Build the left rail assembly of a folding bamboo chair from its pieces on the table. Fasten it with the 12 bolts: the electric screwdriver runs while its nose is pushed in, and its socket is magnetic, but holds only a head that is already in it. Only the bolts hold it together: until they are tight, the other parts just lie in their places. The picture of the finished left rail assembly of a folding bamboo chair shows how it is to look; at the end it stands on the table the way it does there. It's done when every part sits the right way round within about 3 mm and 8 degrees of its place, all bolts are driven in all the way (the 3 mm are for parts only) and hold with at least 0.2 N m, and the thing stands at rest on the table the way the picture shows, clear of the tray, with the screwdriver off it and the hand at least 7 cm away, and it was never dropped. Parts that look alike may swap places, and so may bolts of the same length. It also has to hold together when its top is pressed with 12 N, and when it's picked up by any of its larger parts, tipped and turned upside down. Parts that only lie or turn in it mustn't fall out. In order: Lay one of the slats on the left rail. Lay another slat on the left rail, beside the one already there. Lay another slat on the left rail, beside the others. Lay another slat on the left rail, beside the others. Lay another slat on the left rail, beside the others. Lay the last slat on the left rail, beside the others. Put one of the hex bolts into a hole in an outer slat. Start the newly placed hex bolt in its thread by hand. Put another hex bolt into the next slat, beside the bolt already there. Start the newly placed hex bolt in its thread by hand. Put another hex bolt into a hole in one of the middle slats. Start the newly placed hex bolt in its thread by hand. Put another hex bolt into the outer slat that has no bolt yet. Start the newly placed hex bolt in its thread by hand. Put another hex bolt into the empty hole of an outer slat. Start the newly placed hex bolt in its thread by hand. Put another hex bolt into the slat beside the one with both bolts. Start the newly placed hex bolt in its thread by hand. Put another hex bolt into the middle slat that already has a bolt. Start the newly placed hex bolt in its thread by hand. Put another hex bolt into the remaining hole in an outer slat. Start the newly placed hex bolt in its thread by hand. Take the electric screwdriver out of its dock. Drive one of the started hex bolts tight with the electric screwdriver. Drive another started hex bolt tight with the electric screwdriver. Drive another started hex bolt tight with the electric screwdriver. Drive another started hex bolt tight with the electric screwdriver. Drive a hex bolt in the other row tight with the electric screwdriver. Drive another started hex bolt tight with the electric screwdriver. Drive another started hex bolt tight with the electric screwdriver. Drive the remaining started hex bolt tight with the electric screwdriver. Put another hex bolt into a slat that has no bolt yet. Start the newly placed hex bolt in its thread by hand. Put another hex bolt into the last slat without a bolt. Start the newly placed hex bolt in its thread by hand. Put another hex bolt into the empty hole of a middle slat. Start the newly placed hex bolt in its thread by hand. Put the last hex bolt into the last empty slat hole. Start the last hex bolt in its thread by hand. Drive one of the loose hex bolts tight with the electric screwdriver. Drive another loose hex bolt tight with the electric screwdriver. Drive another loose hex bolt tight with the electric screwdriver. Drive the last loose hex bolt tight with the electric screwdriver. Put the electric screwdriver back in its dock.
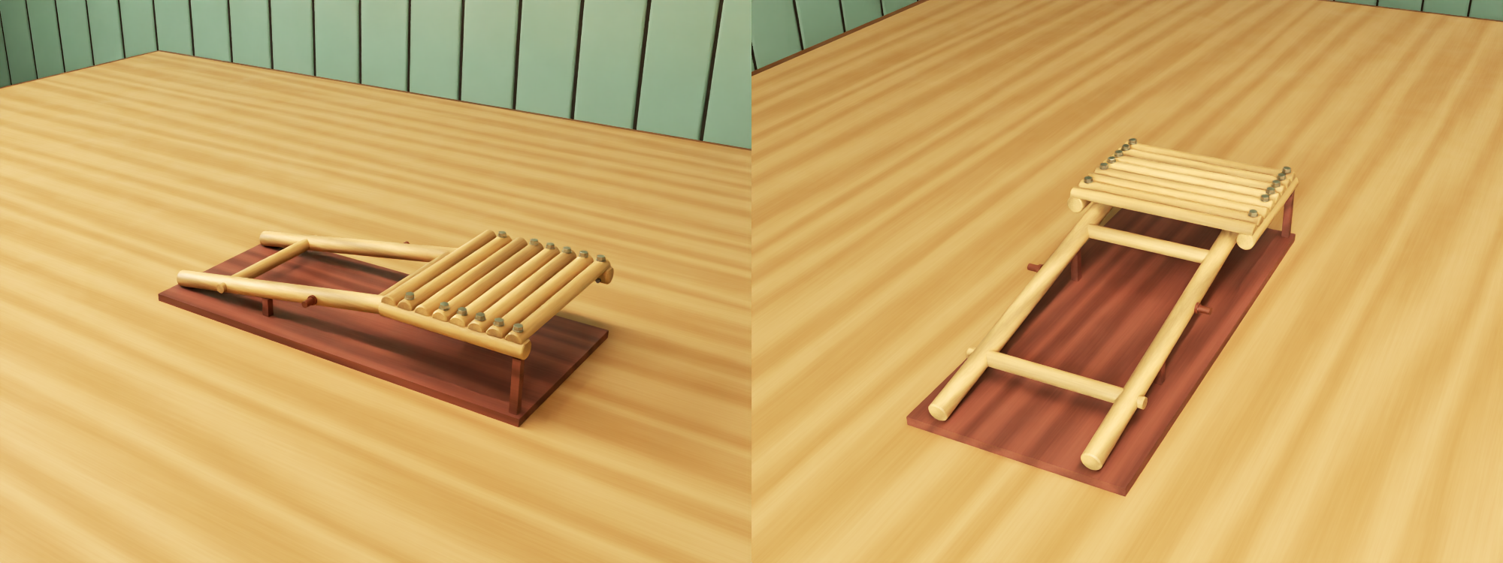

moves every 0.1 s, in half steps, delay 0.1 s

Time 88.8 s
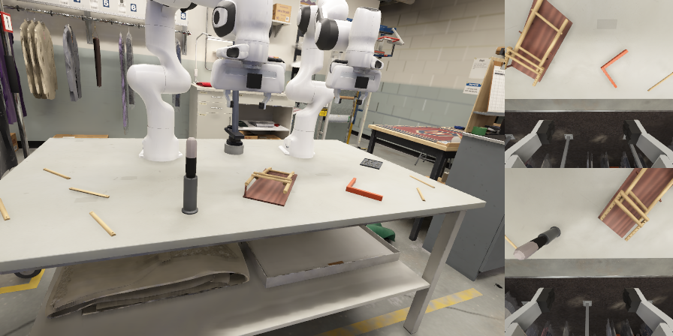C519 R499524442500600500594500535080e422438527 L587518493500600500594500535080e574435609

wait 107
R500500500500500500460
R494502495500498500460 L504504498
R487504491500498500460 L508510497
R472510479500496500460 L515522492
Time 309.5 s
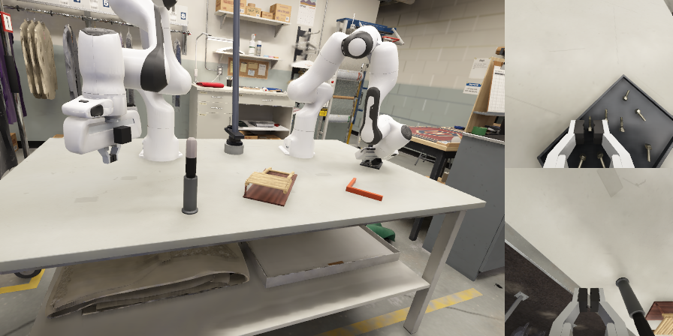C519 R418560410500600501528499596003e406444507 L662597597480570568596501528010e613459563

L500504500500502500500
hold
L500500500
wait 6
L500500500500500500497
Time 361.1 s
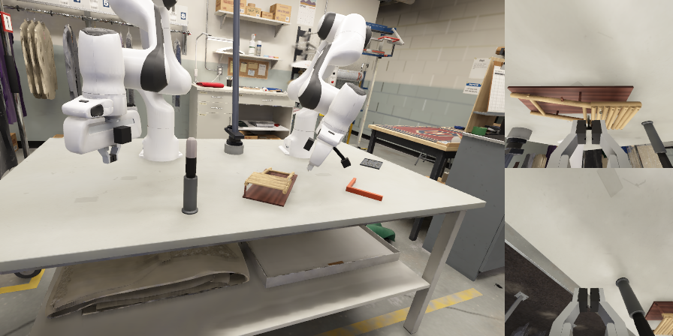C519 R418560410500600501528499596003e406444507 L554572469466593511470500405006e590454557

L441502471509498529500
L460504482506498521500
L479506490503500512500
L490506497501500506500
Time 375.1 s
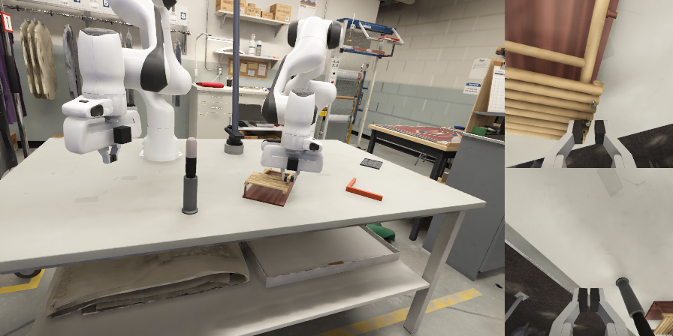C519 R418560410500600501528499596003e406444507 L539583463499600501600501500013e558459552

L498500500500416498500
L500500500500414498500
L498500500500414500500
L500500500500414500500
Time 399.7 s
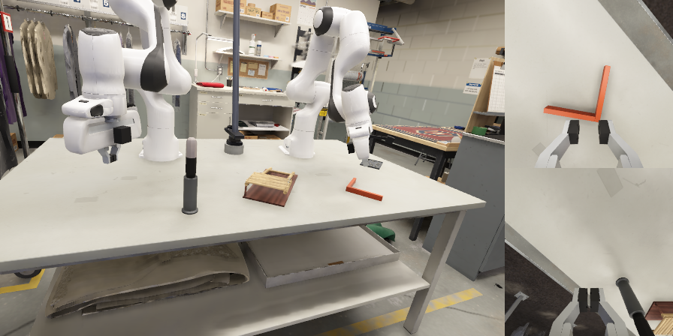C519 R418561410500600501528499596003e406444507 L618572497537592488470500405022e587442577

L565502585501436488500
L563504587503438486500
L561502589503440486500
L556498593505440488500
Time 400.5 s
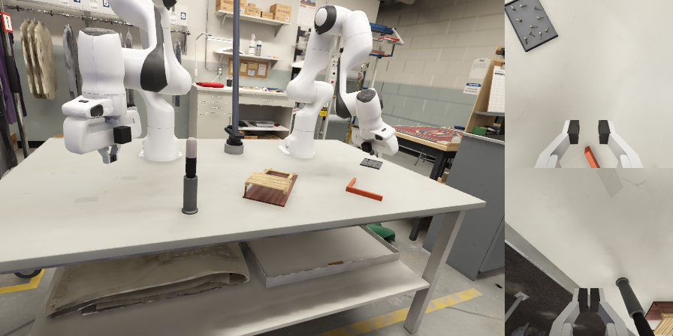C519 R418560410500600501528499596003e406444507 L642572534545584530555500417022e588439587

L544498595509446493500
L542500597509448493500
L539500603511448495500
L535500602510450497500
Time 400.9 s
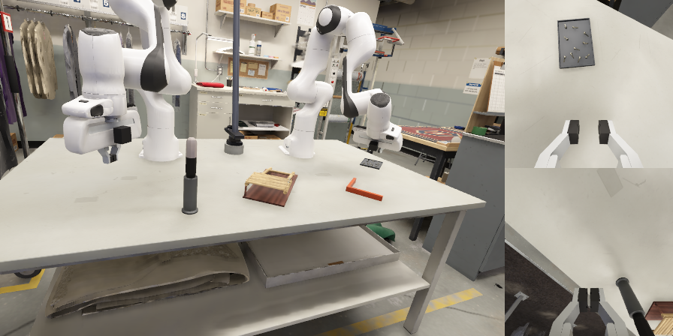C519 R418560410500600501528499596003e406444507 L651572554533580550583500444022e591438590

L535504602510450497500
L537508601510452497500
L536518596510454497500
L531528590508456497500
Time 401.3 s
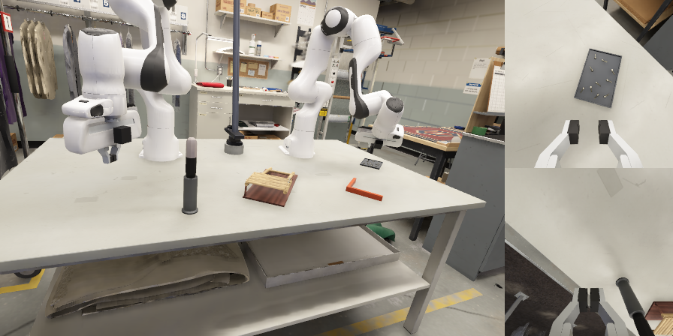C519 R418560410500600501528499596003e406444507 L658572576514576564597501478022e595439590

L527544581508462499500
L527556569506466499500e556538446
L522566557506474501500
L517566544504480500500
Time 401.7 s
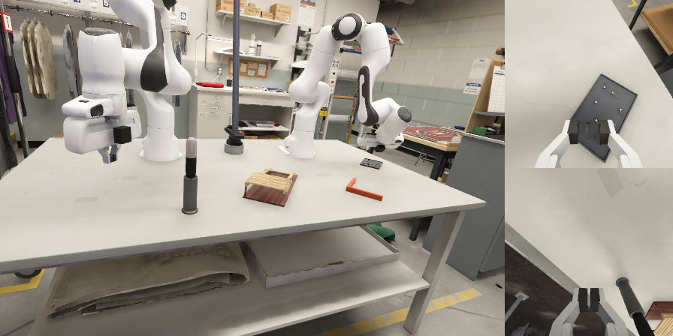C519 R418560410500600501528499596003e406444507 L664581593495572569600501507022e606445583

L513556530502486500500
L508542517502492498500
L503528506
L500518502500500500500
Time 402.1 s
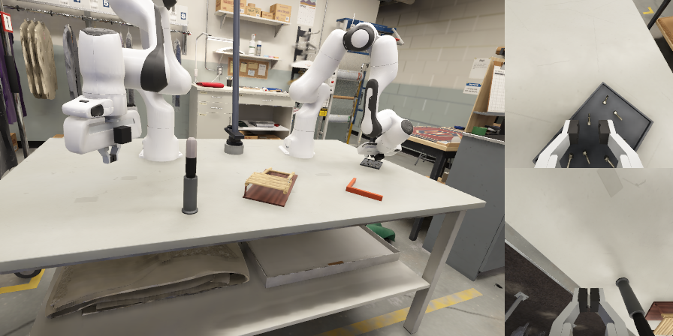C519 R418560410500600501528499596003e406444507 L667592601486570570598501519022e616454574

hold
L498502500
hold
hold
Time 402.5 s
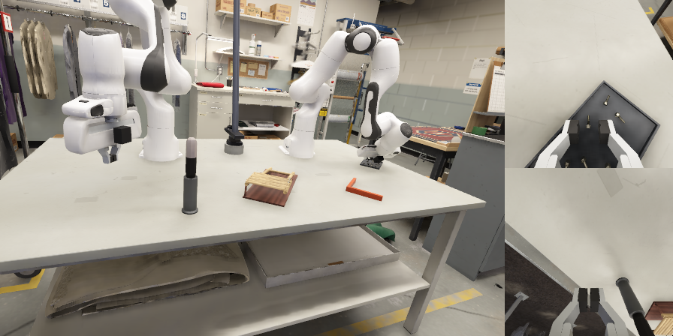C519 R418560410500600501528499596003e406444507 L667595601486570570598501519022e617455573

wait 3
L500500500500498500489
L500502500
L502504500500500500500
L500504502
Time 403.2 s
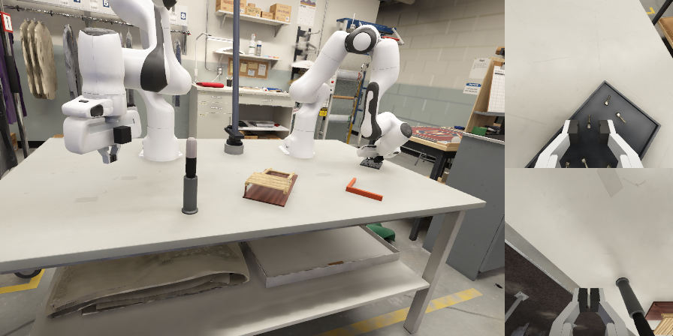C519 R418560410500600501528499596003e406444507 L667595601485570570598501520019e617455573

L500504502
L500506500
L500506500
L500504500500502500500
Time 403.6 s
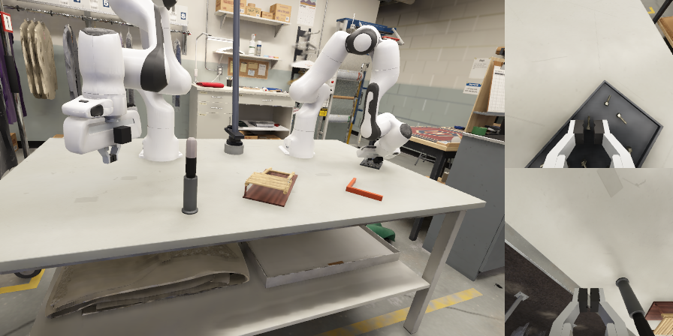C519 R418560410500600501528499596003e406444507 L667596601486570570598501519011e618456573

L500502500
L500502498
L500504498
hold
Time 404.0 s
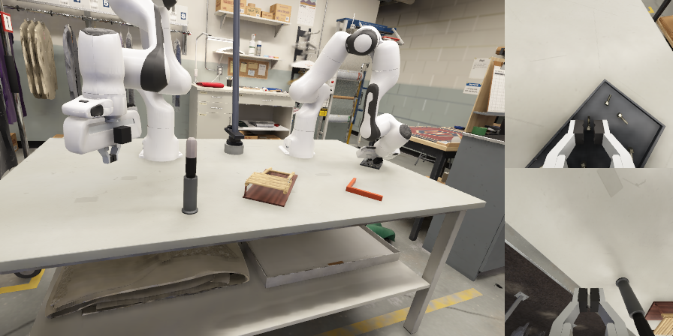C519 R418560410500600501528499596003e406444507 L667597601486570570598501519011e618457572

L502504500
hold
hold
hold
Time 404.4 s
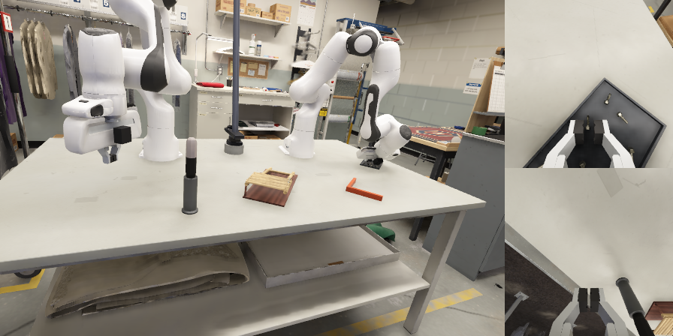C519 R418560410500600501528499596003e406444507 L667597601486570570598501519011e619457572

L500502500
hold
L500502500
L500502500
L498504500
hold
L500500500
hold
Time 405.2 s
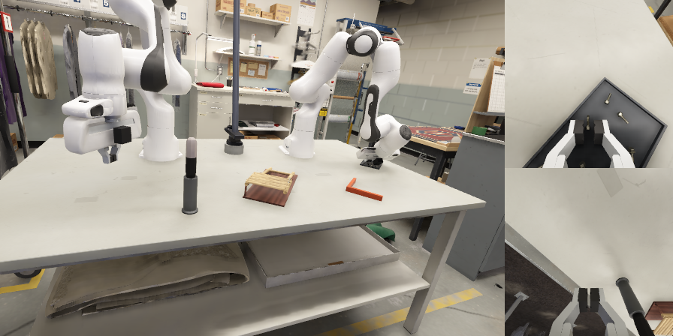C519 R418560410500600501528499596003e406444507 L667598601486570570598500519011e619457571

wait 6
L500500500500500500497
hold
L498500500500500500497
hold
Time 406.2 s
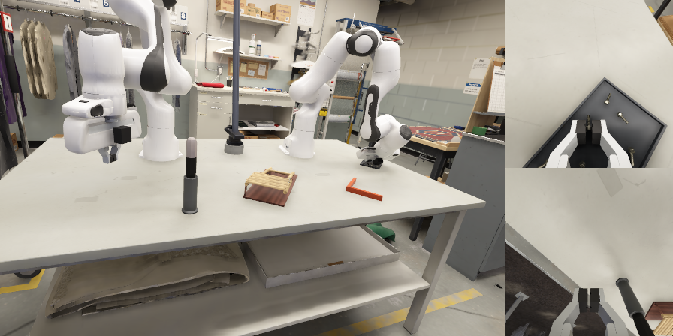C519 R418560410500600501528499596003e406444507 L667598601486570570598501519007e619457571

hold
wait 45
L500498500
L500496500
L498486498
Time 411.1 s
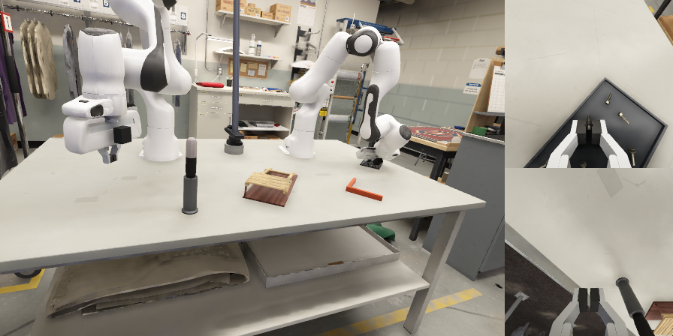C519 R418560410500600501528499596003e406444507 L667597601486570570598501519006e619457572

L496478496500502500500
L496470485500508500500
L489466475500514500500
L481466456500522500500
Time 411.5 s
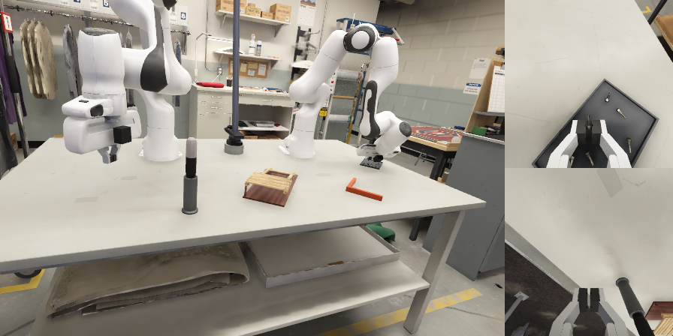C519 R418560410500600501528499596003e406444507 L666593599489570571599501515006e616454574

L468474440500530500500
L462486423500540500500
L459492413500546500500
L456494407500548500500
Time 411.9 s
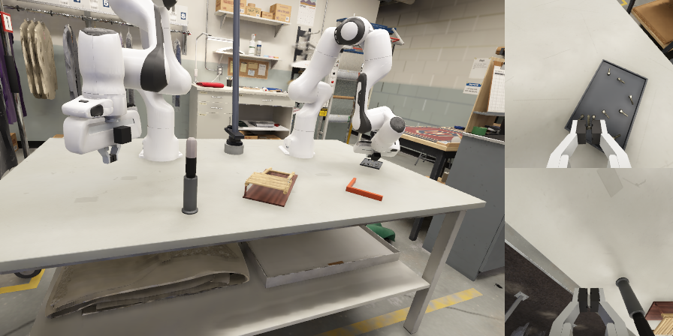C519 R418560410500600501528499596003e406444507 L660588585507570571600500490006e607448575

L450494406500548500500
L448498406500550500500
L450500408500550500500
L449500410500550500500
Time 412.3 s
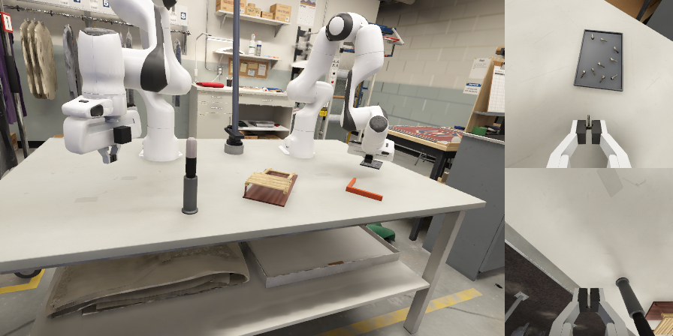C519 R418560410500600501528499596003e406444507 L650587565532570564590500455006e598446573

L448498408500552502500
L445496410500552502500
L443494411500552500500
L441494411500552502500
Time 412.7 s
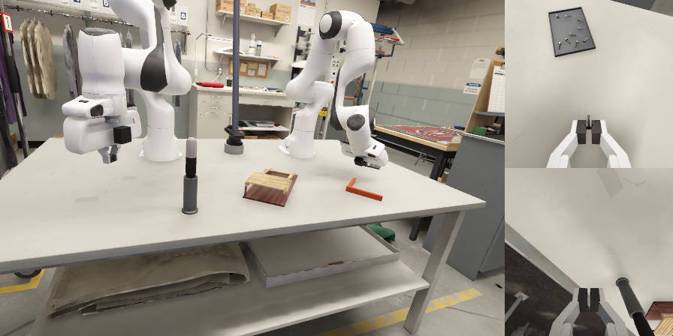C519 R418560410500600501528499596003e406444507 L639586546553570548567501426006e591445571

L441494409498554504500
L442492407497554506500
L442492407497556508500
L439490411497554512500
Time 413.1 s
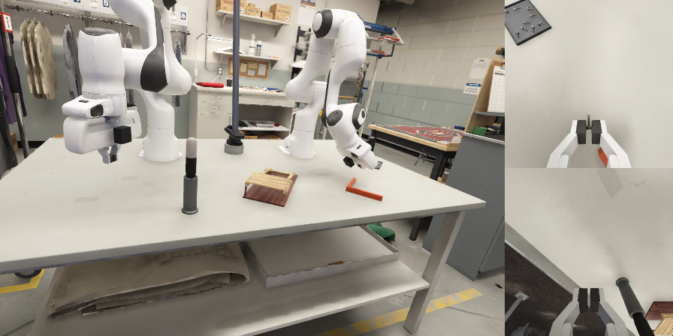C519 R418560410500600501528499596003e406444507 L627585527565572524533501406006e585445570

L437488415496554516500
L435488416498548520500
L430490418499542524500
L424490419503536530500
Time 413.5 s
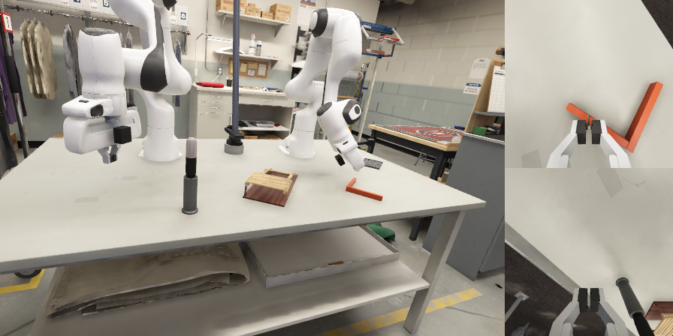C519 R418560410500600501528499596003e406444507 L616583511562579501500502400006e583444571

L420490423504530537500
L420488425506522541500
L419488427507516543500
L417486431511512543500
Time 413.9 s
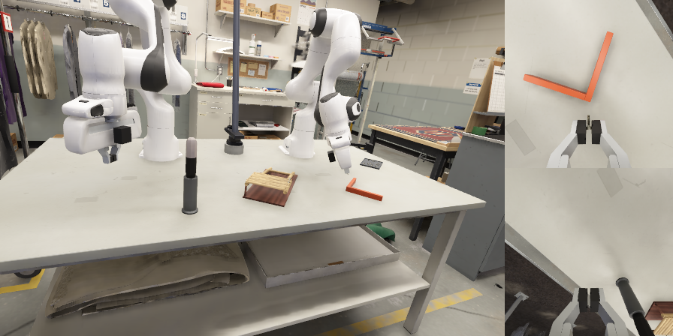C519 R418560410500600501528499596003e406444507 L597580492537593493476502403006e582445569

L415486432511508543500
L409484434511504545500
L404484439513500546500
L402482443513498544500
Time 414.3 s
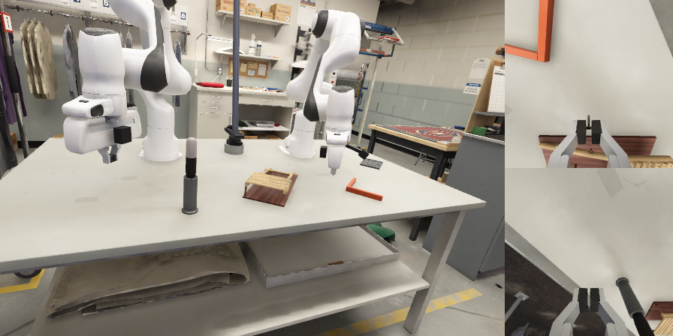C519 R418560410500600501528499596003e406444507 L579577478506600500470502405006e584448565

L401482447513498544500
L403482449513500546500
L403482449515500546500
L408486454513498544500
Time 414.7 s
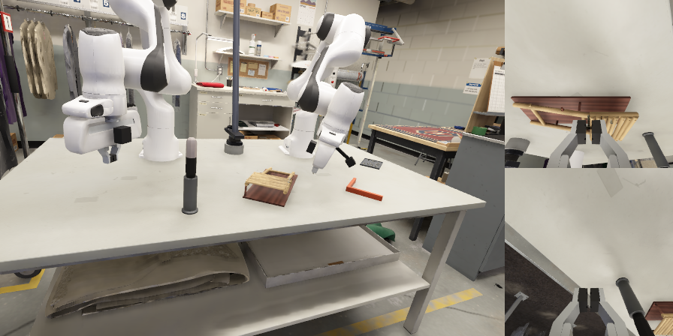C519 R418560410500600501528499596003e406444507 L558574467475596509469501405006e588454557

L414490459514498542500
L431496466510498535500
L447500472509498527500
L466504480506498517500
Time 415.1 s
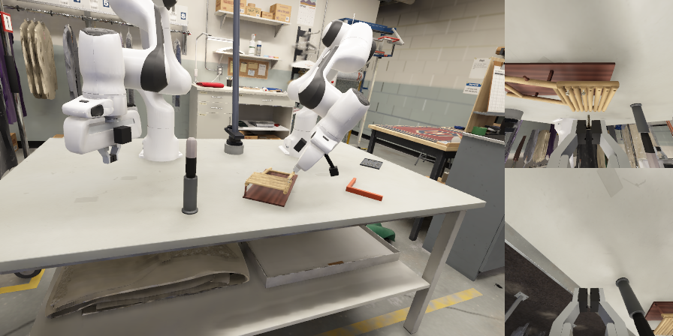C519 R418560410500600501528499596003e406444507 L542571458450585517470501405006e593463548

L481508490503500510500
L494506495
hold
hold
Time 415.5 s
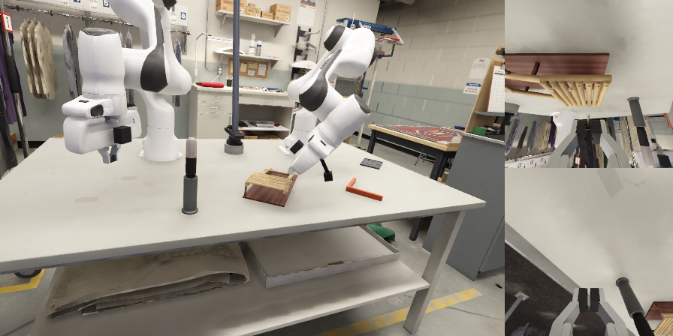C519 R418560410500600501528499596003e406444507 L538572456445582518469501405006e595468545

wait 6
L500504500
L500510500
L500522500
L502528500
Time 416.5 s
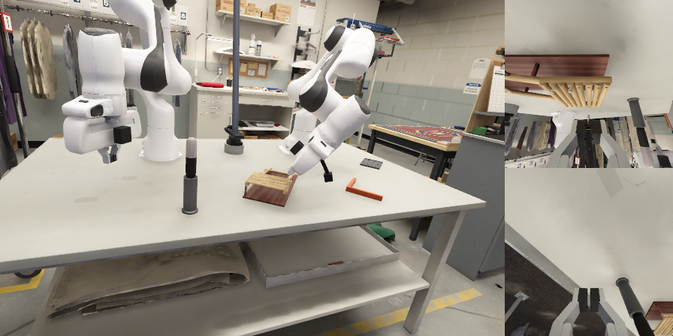C519 R418560410500600501528499596003e406444507 L538573456445581518470501405006e595469544

L502532500
L504530498
L502522500
L500514500
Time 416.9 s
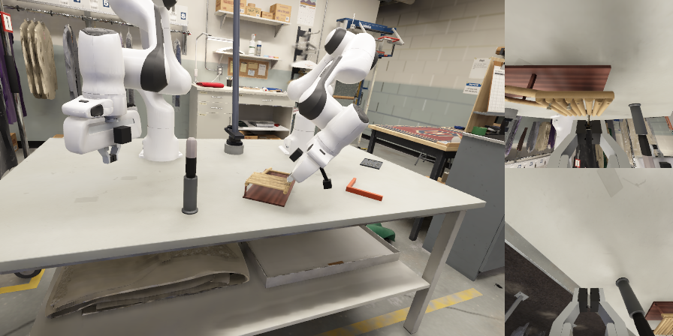C519 R418560410500600501528499596003e406444507 L538579456445581518469501405006e596472542

L498506500
L498504500
hold
hold
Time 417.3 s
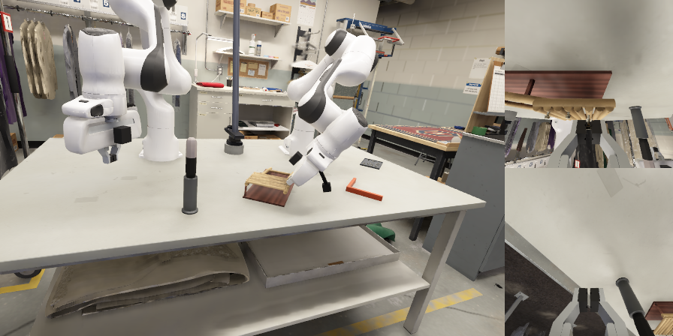C519 R418560410500600501528499596003e406444507 L538582456445581518470501405006e596473541

hold
hold
L500500500
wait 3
L500502498
L502504498
L500504500
L500504500
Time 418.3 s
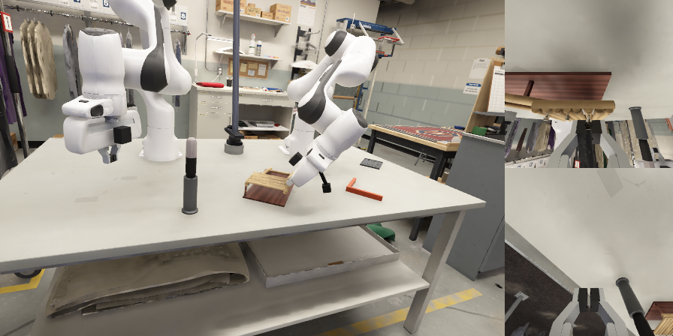C519 R418560410500600501528499596003e406444507 L538582456445581518470501405006e596473541

hold
L502504500
hold
hold
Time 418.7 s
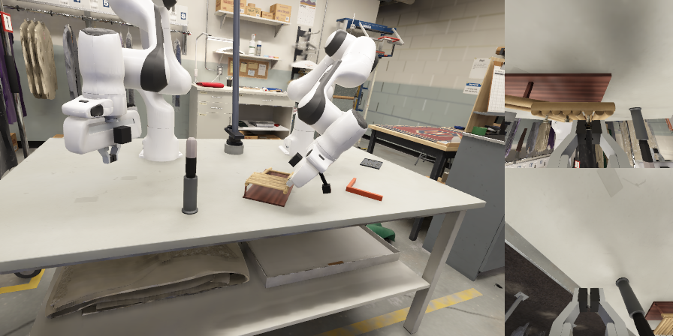C519 R418560410500600501528499596003e406444507 L538583456445582518470501405006e596474541

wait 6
L500502500
hold
L498504500
L498504500
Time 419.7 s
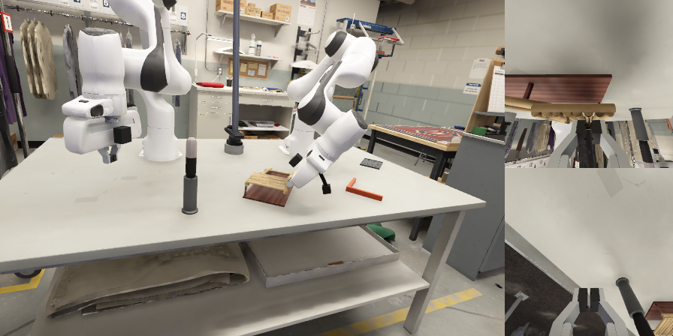C519 R418560410500600501528499596003e406444507 L539583456445581518470501405006e596474541

L498506502
L500504500
hold
L500502500
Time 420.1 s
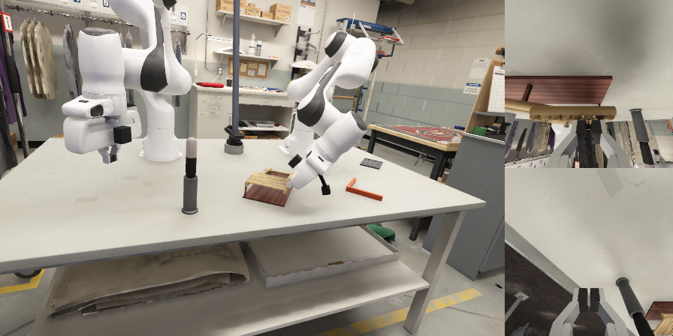C519 R418560410500600501528499596003e406444507 L538584456445581518470501405006e596475540

hold
hold
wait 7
L502498500
hold
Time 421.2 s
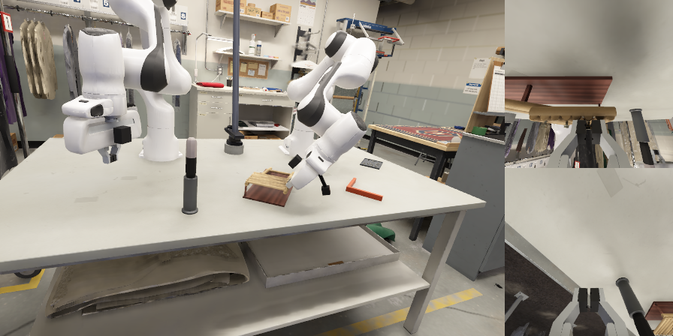C519 R418560410500600501528499596003e406444507 L538584456445581518470501405006e596475540

L500502500
hold
L500504500
hold
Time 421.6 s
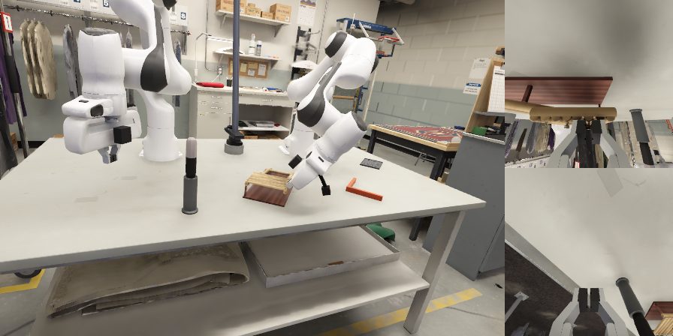C519 R418560410500600501528499596003e406444507 L538584456445581518470501405006e596475540

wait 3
L500502500500500500507
hold
hold
L502500500
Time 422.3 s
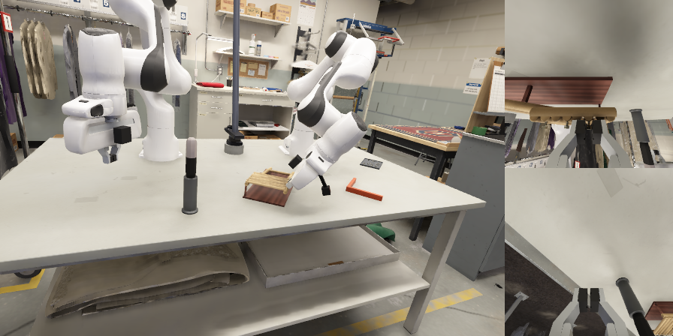C519 R418560410500600501528499596003e406444507 L538584456445581518470501405013e596475540

hold
L500498500498500496500
L498498500497500492500
L498496502496500485500
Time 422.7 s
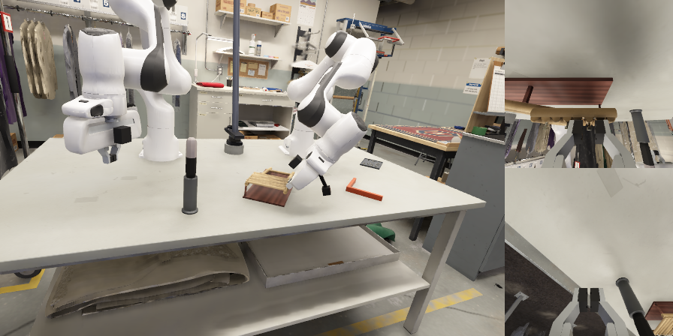C519 R418560410500600501528499596003e406444507 L539584456445582518470501405013e596474540

L500496502492500477500
L496496502489500469500
L494496499488500462500
L496498500488500461500
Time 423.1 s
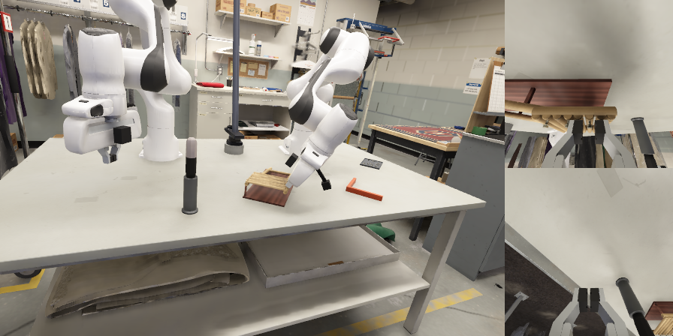C519 R418560410500600501528499596003e406444507 L538584456459590514470501405013e589470542

L498496500486500460500
L498496500490478461500
L496498500492444463500
L498500500495420469500
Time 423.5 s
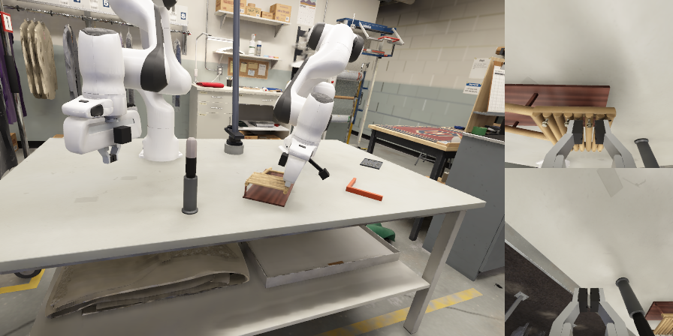C519 R418560410500600501528499596003e406444507 L538583456484599506476502403013e577465544

L500500502500414478500
L500500500502412486500
L498498500501412494500
L500500500500414498500
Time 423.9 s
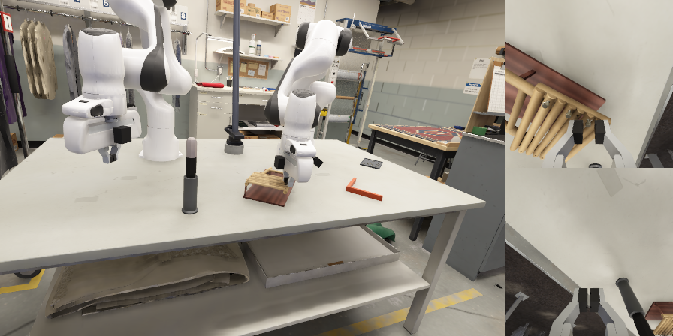C519 R418560410500600501528499596003e406444507 L538583456499600501536501407013e566463547

L502500500500414500500
L500500502500414500500
L500500502500414498500
L500500502500416498500
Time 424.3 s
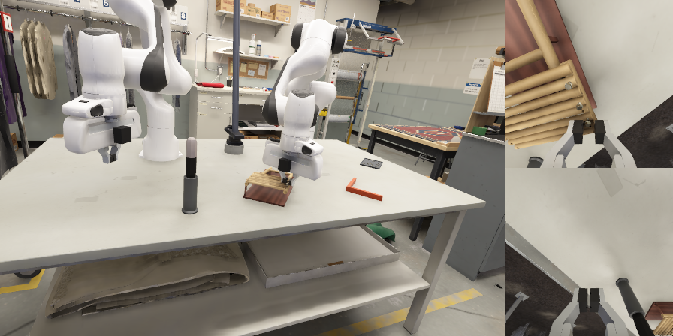C519 R418560410500600501528499596003e406444507 L538583456499600501585501447013e562462548

L498502500500416500500e471502507
L500500500500414500500
L500500500500414500500
L500500500500414498500
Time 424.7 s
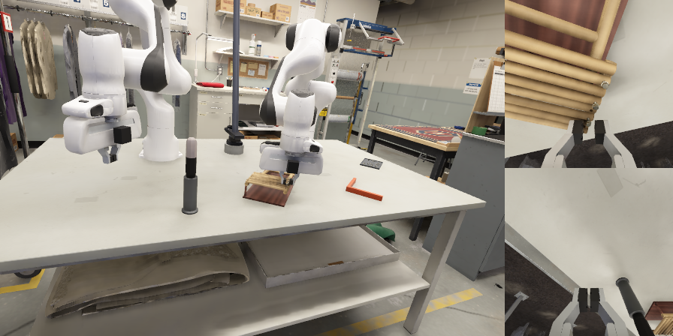C519 R418561410500600501528499596003e406444507 L538583456499600501600501508013e556463549

L500500500500416498500
L500500500500416500500
L502500500500414500500
L498502500500414500500
